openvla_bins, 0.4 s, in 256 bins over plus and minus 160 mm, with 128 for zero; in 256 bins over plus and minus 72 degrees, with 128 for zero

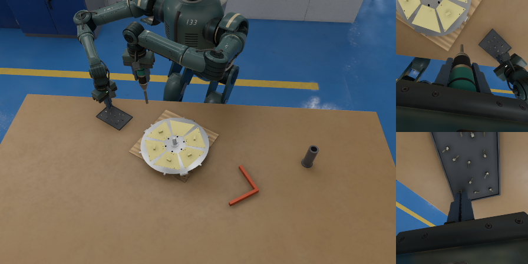R -424 -128 1540, 1 62 79, -57 65 -50, 2. L -222 -218 1288, 0 61 80, -99 -12 9, 36. Base. Camera 1173, 0 -61 -80

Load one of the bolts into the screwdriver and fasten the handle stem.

160 130 110 114 147 110 1 128 128 128 128 128 128 52 128 128 128
